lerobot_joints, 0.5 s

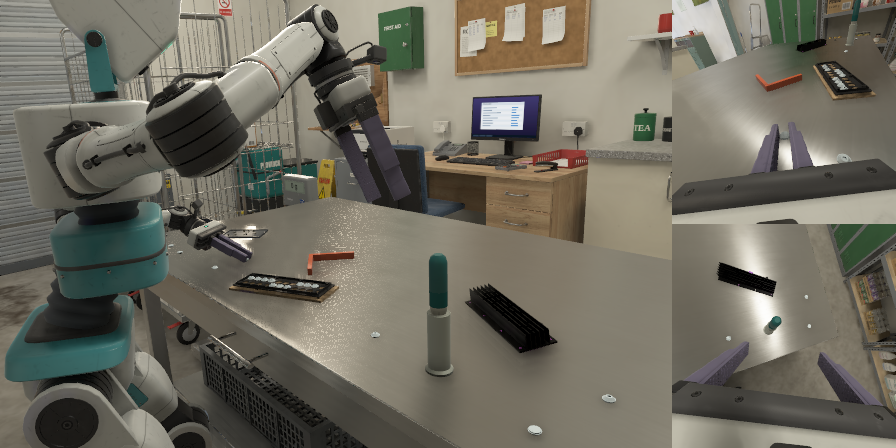R joints 107 63 -79 109 -97 109 45, 471 -367 321, 31 -22 -92, -8 -98 21, 128. L joints 137 143 -146 98 -61 58 -90, 344 407 16, 70 -58 -42, -64 -77 0, 18. Torso joints 329. Base. Camera 165 -1086 472, 29 92 -25, 95 -31 -6
{"right_j1.pos": 107.0, "right_j2.pos": 63.3, "right_j3.pos": -78.9, "right_j4.pos": 109.2, "right_j5.pos": -96.8, "right_j6.pos": 108.5, "right_j7.pos": 44.6, "right_grip.pos": 100, "left_j1.pos": 137.2, "left_j2.pos": 142.6, "left_j3.pos": -146.2, "left_j4.pos": 98.4, "left_j5.pos": -61.1, "left_j6.pos": 58.0, "left_j7.pos": -90.3, "left_grip.pos": 14, "t1.pos": 328.8, "forward.pos": 0.0, "left.pos": 0.0, "turn_left.pos": 0.0}

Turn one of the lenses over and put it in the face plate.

{"right_j1.pos": 106.8, "right_j2.pos": 63.4, "right_j3.pos": -79.0, "right_j4.pos": 109.3, "right_j5.pos": -96.9, "right_j6.pos": 108.3, "right_j7.pos": 44.6, "right_grip.pos": 100, "left_j1.pos": 124.8, "left_j2.pos": 127.4, "left_j3.pos": -142.3, "left_j4.pos": 108.2, "left_j5.pos": -65.8, "left_j6.pos": 49.3, "left_j7.pos": -74.7, "left_grip.pos": 10, "t1.pos": 330.3, "forward.pos": -0.1, "left.pos": 0.0, "turn_left.pos": 0.0}
